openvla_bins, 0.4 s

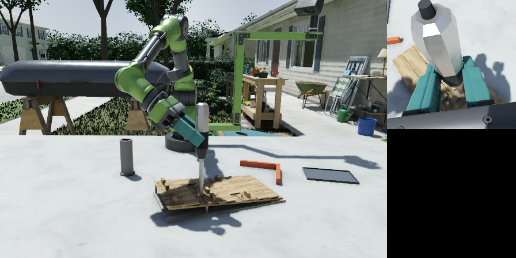R 14 20 687, 78 63 -3, -22 23 -95, 30. Camera 359, 1 -97 -24

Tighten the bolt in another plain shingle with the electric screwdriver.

128 128 128 128 128 128 3
